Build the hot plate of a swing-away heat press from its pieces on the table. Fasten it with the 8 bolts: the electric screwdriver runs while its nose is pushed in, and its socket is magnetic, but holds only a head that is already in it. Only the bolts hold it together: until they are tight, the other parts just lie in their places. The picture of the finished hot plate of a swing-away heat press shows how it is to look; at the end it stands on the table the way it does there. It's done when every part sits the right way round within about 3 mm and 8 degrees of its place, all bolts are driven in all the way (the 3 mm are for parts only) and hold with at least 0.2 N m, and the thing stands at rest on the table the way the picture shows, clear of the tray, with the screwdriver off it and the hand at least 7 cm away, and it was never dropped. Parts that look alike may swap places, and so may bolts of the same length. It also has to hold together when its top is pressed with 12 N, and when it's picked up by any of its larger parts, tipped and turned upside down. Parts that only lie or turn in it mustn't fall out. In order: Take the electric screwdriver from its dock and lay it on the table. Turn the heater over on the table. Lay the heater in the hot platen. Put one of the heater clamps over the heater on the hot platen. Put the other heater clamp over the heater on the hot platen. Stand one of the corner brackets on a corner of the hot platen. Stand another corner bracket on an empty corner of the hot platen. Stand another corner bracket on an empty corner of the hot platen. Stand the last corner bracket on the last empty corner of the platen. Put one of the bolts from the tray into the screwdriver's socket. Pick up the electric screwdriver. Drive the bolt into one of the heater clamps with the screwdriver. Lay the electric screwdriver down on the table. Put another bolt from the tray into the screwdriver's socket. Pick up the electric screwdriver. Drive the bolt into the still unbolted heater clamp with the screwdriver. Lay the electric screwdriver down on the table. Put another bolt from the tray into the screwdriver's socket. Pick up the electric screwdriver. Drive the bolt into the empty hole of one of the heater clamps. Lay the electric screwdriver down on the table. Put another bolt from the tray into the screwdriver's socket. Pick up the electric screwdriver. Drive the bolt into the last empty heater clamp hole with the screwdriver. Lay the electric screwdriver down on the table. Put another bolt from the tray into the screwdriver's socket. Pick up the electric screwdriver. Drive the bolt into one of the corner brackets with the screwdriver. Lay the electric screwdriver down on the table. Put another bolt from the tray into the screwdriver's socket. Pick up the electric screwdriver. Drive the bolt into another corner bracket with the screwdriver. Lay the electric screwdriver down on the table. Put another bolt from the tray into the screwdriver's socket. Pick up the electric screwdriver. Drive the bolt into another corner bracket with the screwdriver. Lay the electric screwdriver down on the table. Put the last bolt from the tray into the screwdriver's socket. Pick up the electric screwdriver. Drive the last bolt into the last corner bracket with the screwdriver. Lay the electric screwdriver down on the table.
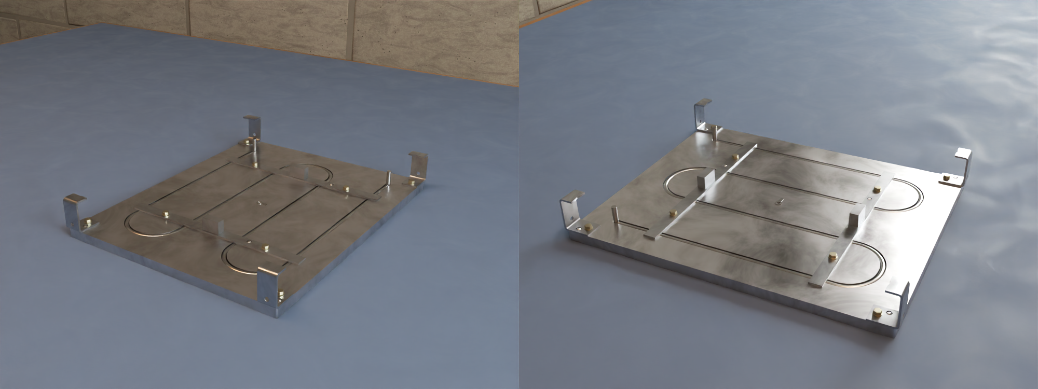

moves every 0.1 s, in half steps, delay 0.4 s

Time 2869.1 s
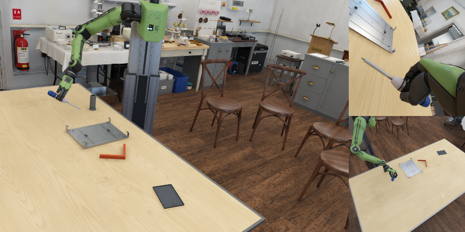C524 R354692695457589488518495402027t516528624i523569625m506569625r490543556e362607784

R514484488495466515500
R514484488495466515500
R516486489495466515500i499487496
R516486489493466515500
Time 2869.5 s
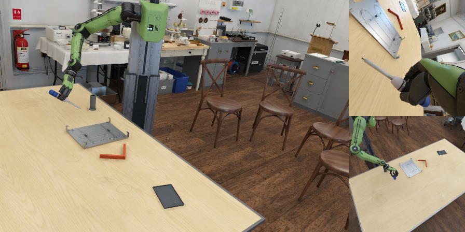C524 R356690693452584476543499410027t516528624i523569625m506569625r490543556e361605783

R516486491493466515500
R516486491491466515500i499487497
R518488491491466515500
R520488491489466514500
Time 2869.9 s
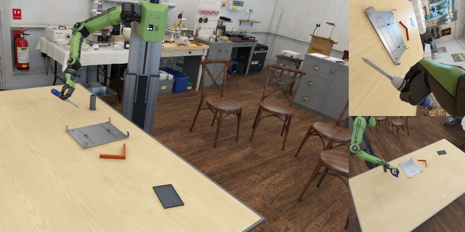C524 R359687689450578461564502423027t516528624i523569625m506569625r490543556e359603782

R517488493489470514500
R513490494490476510500
R511492496492482509500
R511492498493484507500t501525491
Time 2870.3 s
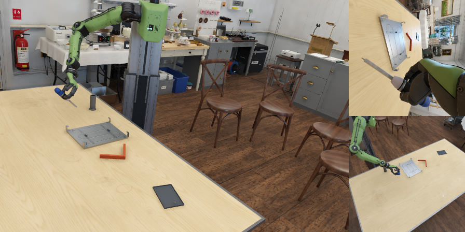C524 R362684686454570445580506440027t516528624i523569625m506569625r490543556e359602782

R511492498493484507500
R509492497493484507500
R511492496493486507500
R511492496490486509500
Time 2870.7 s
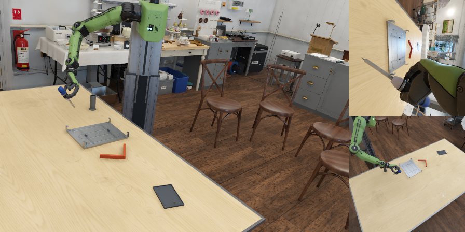C524 R365682685459562433588509454027t516528624i523569625m506569625r490543556e359602782

R511492498490484509500
R510492500491484507500
R512494500489486506500
R512494500489486506500t500525490
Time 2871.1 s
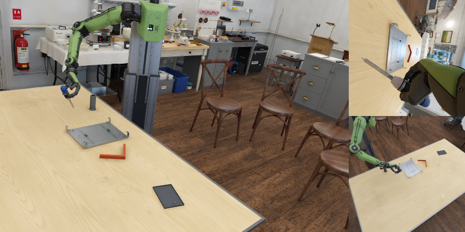C524 R367680684464557426592512464027t516528624i523569625m506569625r490543556e359602782

R510494500491488505500
Rt500525491
hold
hold
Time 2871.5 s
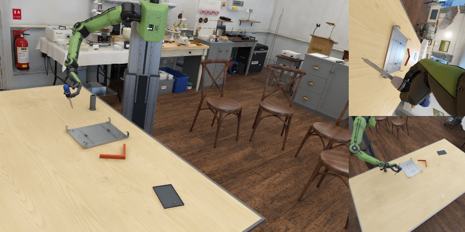C524 R369679683469549418595514473027t516528624i523569625m506569625r490543556e359603783

hold
hold
hold
R508498501495492503500
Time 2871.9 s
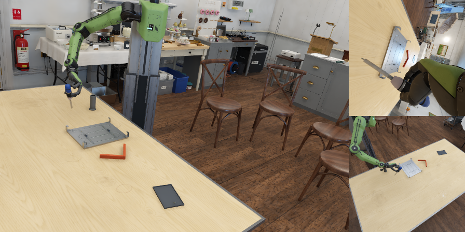C524 R370678683472546416596515476027t516528623i523569625m506569625r490543556e360604783

R518494503485482507500
R526492504476476510500
R529490507472476509500
R531494511470478509500
R531498518468480507500
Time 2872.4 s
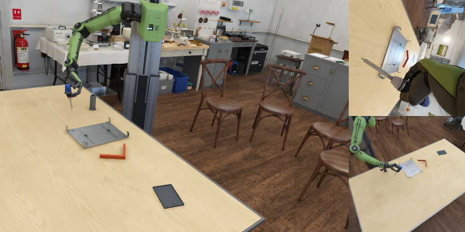C524 R371678683473545415596515478027t516528624i523569625m506569625r490543556e360604783

R532504524469484505500
R529510529469488505500
R522510524475494504500
R512504512
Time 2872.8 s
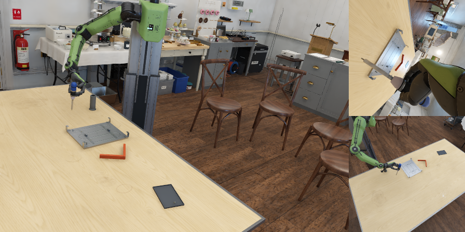C524 R377676684486526405598520491027t516528624i523569625m506569625r490543556e363609786

R506500503
hold
R500500500
hold
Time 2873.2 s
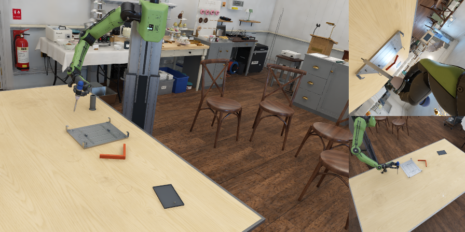C524 R383677689493505400597522495027t516528624i523569625m506569624r490543556e369616790

B502500501
R504498499 B511500504
R509494495500498500500 B525500510
R516492489 B540501518
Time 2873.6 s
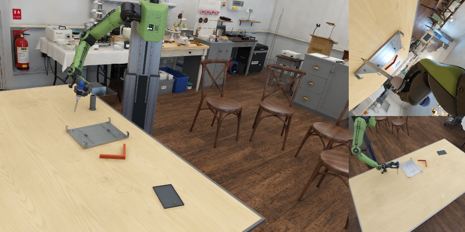C524 R383677689494504400597522495027t516528623i523569625m506569625r490543556e370617790

R524490480 B551501524
R525490482500498500500 B559502526
R517492493 B562502526
R508494501 B561502525
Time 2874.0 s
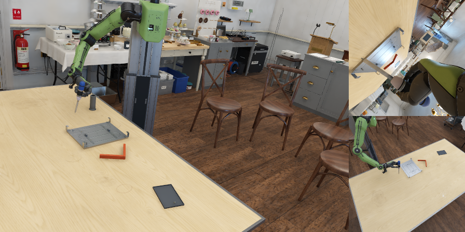C524 R387676683495503400598522496027t516528624i523569625m506569625r490543556e371617785

R499498504 B555502522
R495502503 B547501519
R491504505 B535501513
R486506510500500500500 B520501507
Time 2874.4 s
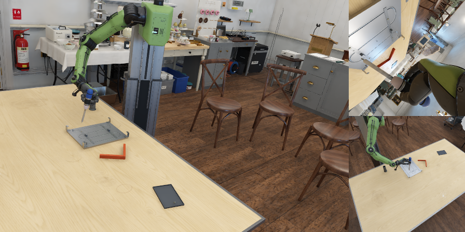C524 R406674650504504400598522504027t516528624i523569625m506569624r490543556e378616755

R482506511
R480506513500502500500
R482506511
R491504503
